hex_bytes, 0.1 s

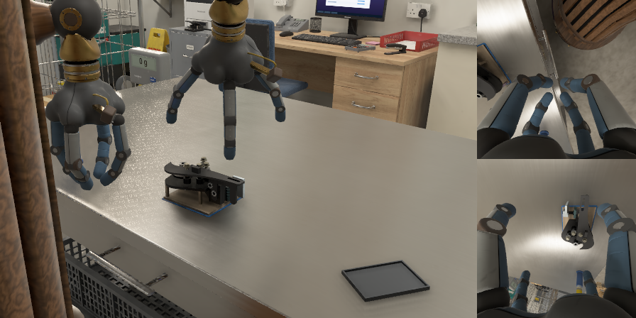R -22 304 987, -3 94 34, -100 0 -8, 195, tips 0 -109 179, 110 0 179, 0 109 179, -110 0 179. L -264 380 858, 0 100 0, -18 0 -98, 29, tips 0 24 179, 24 0 179, 0 -24 179, -23 1 179. Base. Camera 488, 0 37 93, 100 -1 0

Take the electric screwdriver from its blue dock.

8008008008008008000008008008008008008008008008008008008007FE7F67F0800800800DAE800800800800800800800800800800800800800800800
